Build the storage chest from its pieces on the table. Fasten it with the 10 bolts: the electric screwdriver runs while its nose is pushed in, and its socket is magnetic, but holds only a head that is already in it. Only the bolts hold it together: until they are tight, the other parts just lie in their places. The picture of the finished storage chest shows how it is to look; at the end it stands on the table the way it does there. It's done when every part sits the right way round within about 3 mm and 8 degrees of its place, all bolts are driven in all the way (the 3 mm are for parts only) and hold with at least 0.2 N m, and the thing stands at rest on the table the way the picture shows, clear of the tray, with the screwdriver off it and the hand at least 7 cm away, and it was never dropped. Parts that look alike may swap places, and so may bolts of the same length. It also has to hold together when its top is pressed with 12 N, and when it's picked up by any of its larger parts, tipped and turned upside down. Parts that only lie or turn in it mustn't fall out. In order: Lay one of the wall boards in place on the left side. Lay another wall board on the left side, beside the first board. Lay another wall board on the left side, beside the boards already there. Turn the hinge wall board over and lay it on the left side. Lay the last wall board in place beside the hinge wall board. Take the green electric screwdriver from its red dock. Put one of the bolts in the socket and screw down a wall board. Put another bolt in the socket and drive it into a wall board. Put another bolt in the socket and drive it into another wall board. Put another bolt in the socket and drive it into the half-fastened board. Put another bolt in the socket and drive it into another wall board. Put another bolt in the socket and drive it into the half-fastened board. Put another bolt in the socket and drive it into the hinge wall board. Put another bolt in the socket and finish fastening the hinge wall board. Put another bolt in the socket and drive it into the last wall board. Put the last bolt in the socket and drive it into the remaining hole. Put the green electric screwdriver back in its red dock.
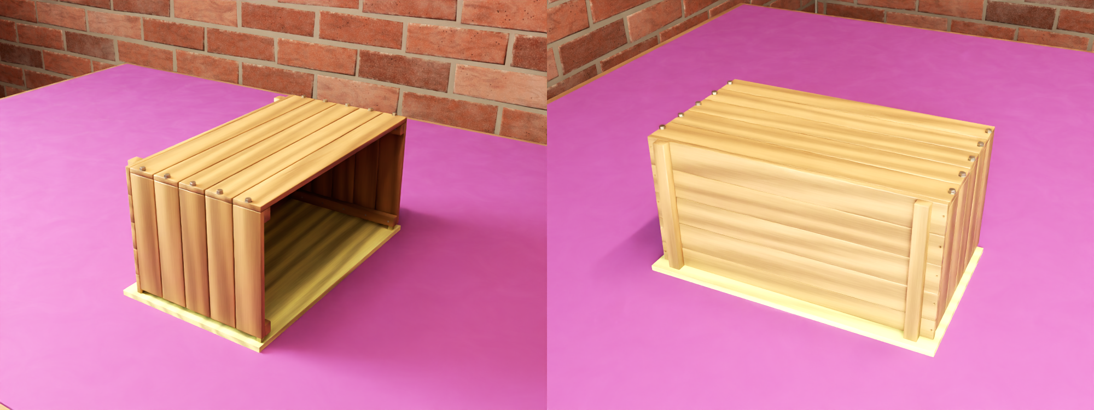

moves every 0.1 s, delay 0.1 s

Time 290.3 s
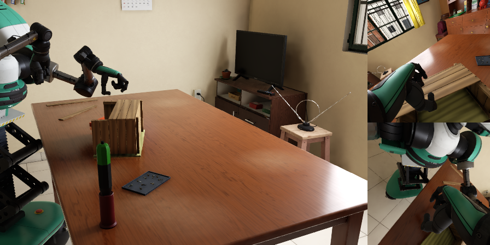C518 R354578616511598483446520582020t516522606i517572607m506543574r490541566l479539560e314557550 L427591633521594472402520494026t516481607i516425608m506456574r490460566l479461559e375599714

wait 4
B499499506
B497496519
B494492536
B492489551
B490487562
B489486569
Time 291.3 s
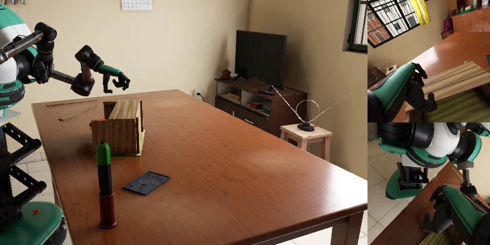C518 R356578621512598484439520577020t516522606i517572607m506543574r490541566l479539560e322557552 L428592645523594475403520485026t516481607i516425608m506456574r490460566l479461559e368599721

B489486570
B490486565
B491488555
B493491542
B496495525
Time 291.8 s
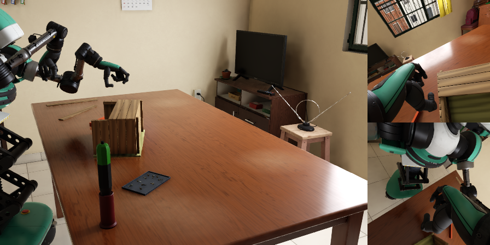C518 R359578636516598487423520561020t516522606i517572607m506543574r490541566l479539560e341557560 L423591676529594480409520463026t516481607i516425608m506456574r490460566l479461559e347599736

hold
hold
hold
hold
hold
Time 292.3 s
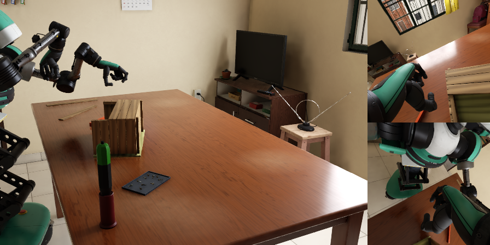C518 R359578639516598488420520557020t516522606i517572607m506543574r490541566l479539560e345557563 L421592682529594482411520459026t516481607i516425608m506456574r490460566l479461559e343599738

hold
hold
hold
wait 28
R499495500e504507503 L499494500e498501494
R498487500500500499500e507511508 L498485500500500499500e495498487
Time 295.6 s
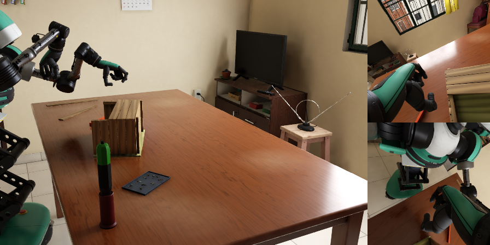C518 R359578639516598488421520557020t516522606i517572607m506543574r490541566l479539560e345557563 L421591681529594482411520459026t516481607i516425608m506456574r490460566l479461559e343599738

R498478500e506507512 L498476499e490491482
R498472500 L498471499e487482481
R498470500e500492514 L499469500e485476481
R499471500e500495516 L499471501e484475482
R501474500e498494516 L501475501e483476482
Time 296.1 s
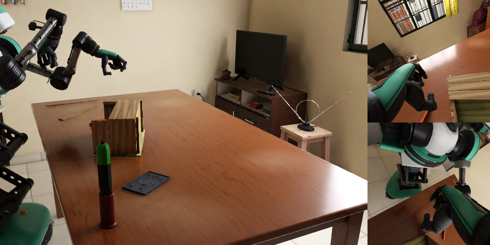C518 R358565639517598488421521557020t516522606i517572607m506543574r490541566l479539560e347557568 L420577681530594482411521460026t516481607i516425608m506456574r490460566l479461559e339593730

R502478500e495486510 L502481500e483479482
R501485500e494487506 L501488499e484485482
R501494500500500501500 L501495500500500500500e487495483
L500500501
L501503500
